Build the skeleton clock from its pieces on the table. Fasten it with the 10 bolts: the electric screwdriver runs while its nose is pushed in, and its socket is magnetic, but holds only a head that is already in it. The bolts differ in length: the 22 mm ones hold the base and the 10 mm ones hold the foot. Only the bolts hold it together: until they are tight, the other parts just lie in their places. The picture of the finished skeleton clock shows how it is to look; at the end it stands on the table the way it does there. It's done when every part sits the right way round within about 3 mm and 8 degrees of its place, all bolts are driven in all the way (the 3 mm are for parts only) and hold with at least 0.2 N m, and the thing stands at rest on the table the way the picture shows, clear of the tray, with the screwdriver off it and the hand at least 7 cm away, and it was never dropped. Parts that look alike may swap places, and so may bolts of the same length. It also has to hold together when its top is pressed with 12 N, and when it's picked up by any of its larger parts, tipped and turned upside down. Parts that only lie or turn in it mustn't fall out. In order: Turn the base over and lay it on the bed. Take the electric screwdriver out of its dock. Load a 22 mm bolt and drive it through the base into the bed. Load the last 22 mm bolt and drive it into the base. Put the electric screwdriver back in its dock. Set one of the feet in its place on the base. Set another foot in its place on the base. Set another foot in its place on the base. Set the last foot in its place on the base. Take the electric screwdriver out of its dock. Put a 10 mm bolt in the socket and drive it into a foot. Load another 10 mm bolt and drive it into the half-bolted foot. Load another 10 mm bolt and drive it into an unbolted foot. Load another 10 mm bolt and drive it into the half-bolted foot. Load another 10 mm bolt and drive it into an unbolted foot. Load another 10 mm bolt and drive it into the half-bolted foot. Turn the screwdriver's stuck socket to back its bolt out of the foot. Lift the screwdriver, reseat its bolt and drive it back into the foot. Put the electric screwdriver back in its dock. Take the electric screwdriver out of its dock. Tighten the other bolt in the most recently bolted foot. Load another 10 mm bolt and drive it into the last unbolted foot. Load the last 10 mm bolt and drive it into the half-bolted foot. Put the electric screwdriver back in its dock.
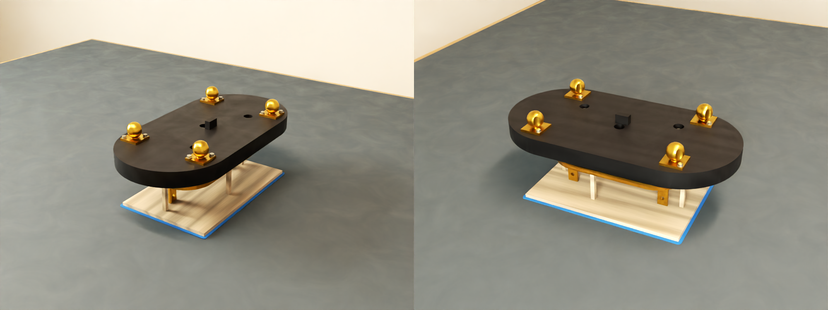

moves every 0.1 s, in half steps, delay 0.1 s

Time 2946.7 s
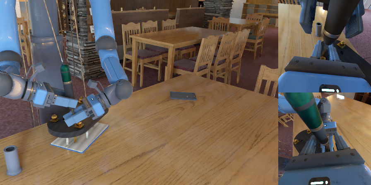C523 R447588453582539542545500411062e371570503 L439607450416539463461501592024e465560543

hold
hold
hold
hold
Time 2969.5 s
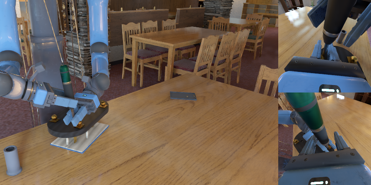C523 R447589453582539542545500411062e371570503 L443607445463534413410509542024e453573574

hold
L500500500
hold
hold
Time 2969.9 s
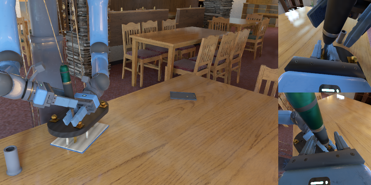C523 R447589453582539542545500411062e371570503 L443607445463534413410509542024e453573574

hold
hold
hold
hold
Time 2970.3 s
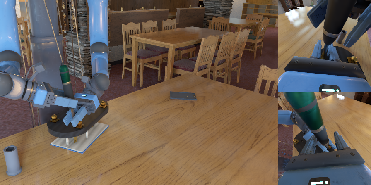C523 R447589453582539542545500411062e371570503 L443607445463534413410509542024e453573574

hold
hold
hold
hold
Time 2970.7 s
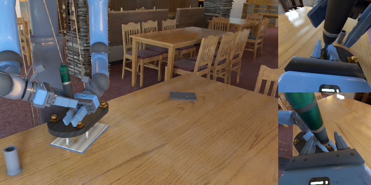C523 R447589453582539542545500411062e371570503 L443607445463534413410509542024e453573574

hold
hold
hold
hold
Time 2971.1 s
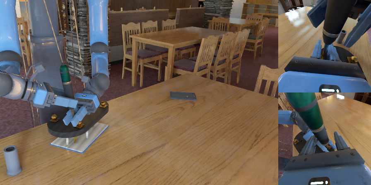C523 R447589453582539542545500411062e371570503 L443607445463534413410509542024e453573574

hold
L500500500500504500500
L496500503502516500500
L492500503504528499500
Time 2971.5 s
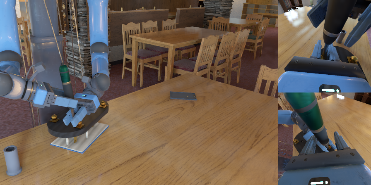C523 R447589453582539542545500411062e371570503 L443607445461534415411509544024e453573573

L492500503504532499500
L492500503504532499500
L493500505504532499500
L493500505504532499500
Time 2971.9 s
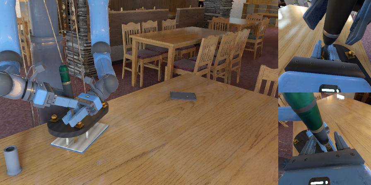C523 R447589453582539542545500411062e371570503 L441607446442537427424508564024e456571566

L493500507504532499500
L495500507504532499500
L495500507504532501500
L495500507504532501500
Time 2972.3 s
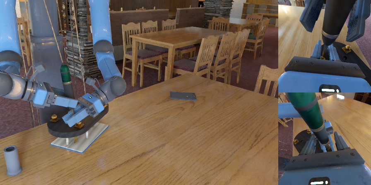C523 R447589453582539542545500411062e371570503 L440607447427538444442507581024e460567556

L495500509504532499500
L497500509504528499500
hold
L498500502502504500500
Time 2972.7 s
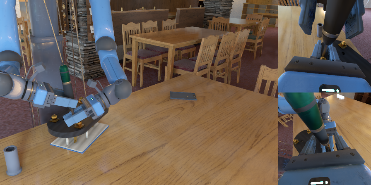C523 R447589453582539542545500411062e371570503 L439607449416539461460505592024e465561545

L498500502
hold
hold
hold
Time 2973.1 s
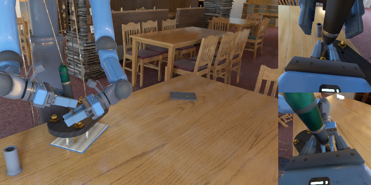C523 R447588453582539542545500411062e371570503 L439607449416539462461504592024e465561544

hold
hold
hold
hold
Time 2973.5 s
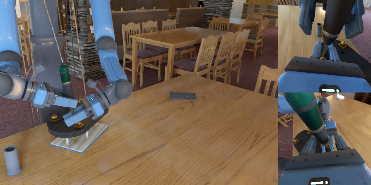C523 R447589453582539542545500411062e371570503 L439607449416539462460504592024e465561544

hold
hold
hold
hold
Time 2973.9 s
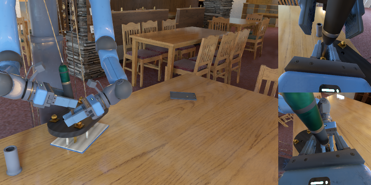C523 R447589453582539542545500411062e371570503 L439607449416539462460504592024e465561544

hold
hold
hold
hold
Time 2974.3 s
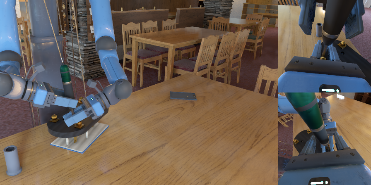C523 R447589453582539542545500411062e371570503 L439607449416539462460504592024e465561544

R500500500500504500503
R500500500500512500500
R500498500502520498497
R500496498502524498500
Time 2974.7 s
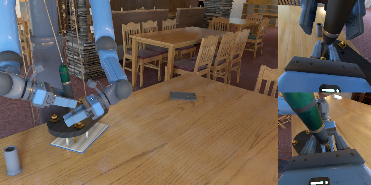C523 R447589453584539537540501408065e371571505 L439607449416539462460504592024e465561544

R500498500500526500491
R500500500500528500500
R500500500502528498500
R500500500502526498500
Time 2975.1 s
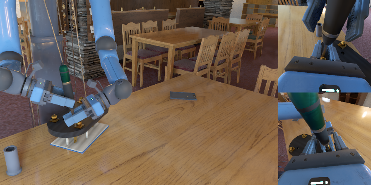C523 R447588452590538519520501402056e367573515 L439607449416539462460504592024e465561544

R500500500502526500496
R498500500502528500500
R498500498500528498500
R498500498500528498500
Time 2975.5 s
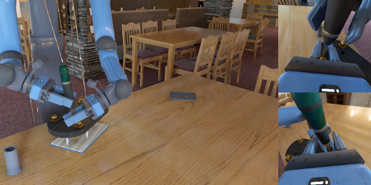C523 R446588452593538501500502400052e364574525 L439607449416539462460504592024e465561544

R498500500502528500496
R498502500502526500500
R498502498500524500500
R498500498500522500500
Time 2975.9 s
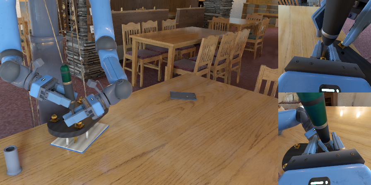C523 R446589452591537482480503402048e360574534 L439607449416539462460504592024e465561544

R498498500500516498500
hold
R500500500500500500503
R500500500
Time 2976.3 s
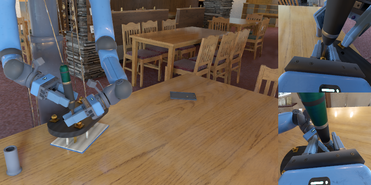C523 R446589452589537474471503404048e357573538 L439607449416539462460504592024e465561544

R500500500500500500489
hold
hold
hold
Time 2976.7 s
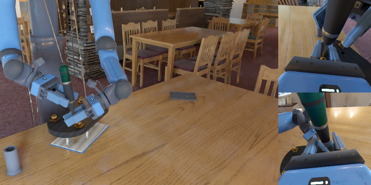C523 R446589452589537474471503404045e357574538 L439607449416539462460504592024e465561544

hold
hold
hold
hold
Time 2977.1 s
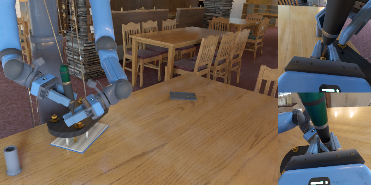C523 R446589452589537474471503404037e357574538 L439607449416539462460504592024e465561544

hold
hold
hold
hold
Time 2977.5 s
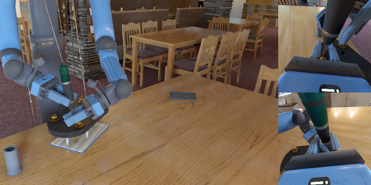C523 R446589452589537474471503404037e357574538 L439607449416539462460504592024e465561544

R498500498502500500500 L500500498504500497500
R498502498506500499500 L499502496510500497500
R497502496506500499500 L499502496508500497500
R497500496506500497500 L500500498504500497476
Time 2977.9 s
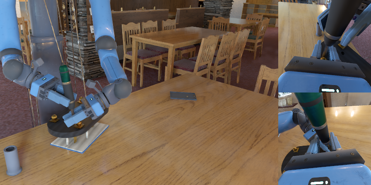C523 R445589452589537475471505404037e358574538 L439608448417542464460501592024e465560543

R499498496506500497500
R499498494504500499500
R499500494504500499500
R499500494506500499500
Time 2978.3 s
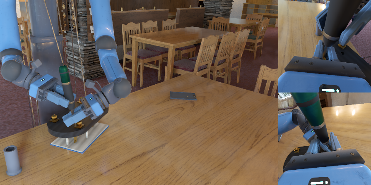C523 R445589451590537476471509405037e358574536 L438608449417543464461501592014e465560542

L502500498
hold
hold
hold
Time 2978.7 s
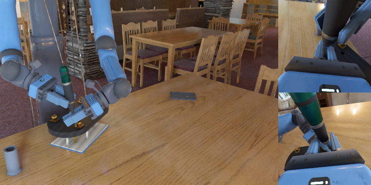C523 R445589450590537477471511405037e359574536 L439608449417543464460501592014e465560543

hold
R499500494502500498500 L502500498500496502500
R497500490506500497500 L501500496500492502500
R494500489506500497500 L501500494500488500500
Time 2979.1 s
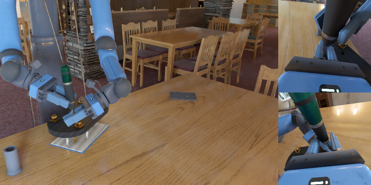C523 R445589450591536478472512405038e359574535 L439608449418543462458501591014e465561544

R497500492 L501500494498486500500
R497500496498502500500 L501500494496484501500
R498498498496502503500 L501500494496484501500
L501500494498484498500
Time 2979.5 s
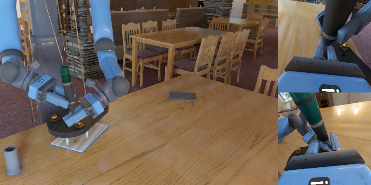C523 R445589450591536479473513405037e359574535 L439608448423543453449501586014e463564548

R499500494502502500500 L501500494500484498500
R499500492506502497500 L501500494498484500500
R498500490506500499500 L501498494496484501500
R498500490504500499500 L501498496496484499500
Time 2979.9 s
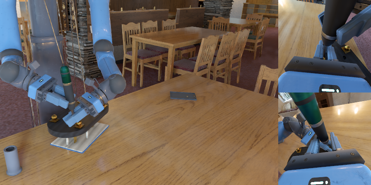C523 R445589450591536480473515405038e359574535 L440608447430543444438502579014e461567554

R501500492500502500500 L503498495498484498500
L503500495498484498500
R501498496496502501500 L503500495496484499500
L501500494498484498500
